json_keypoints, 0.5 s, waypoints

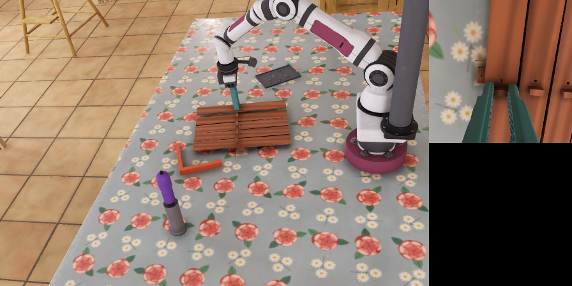R 449 -182 41, -7 -1 -100, -16 99 1, 17. Camera 111 1071 959, 26 -73 -64, -97 -22 -14
{"arm": {"points": [457.3, -181.8, 160.9, 452.0, -200.5, 41.1, 446.0, -164.4, 41.3]}}

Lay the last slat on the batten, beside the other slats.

{"arm": {"points": [456.9, -180.1, 150.3, 450.2, -190.7, 30.5, 446.9, -170.8, 30.6]}}
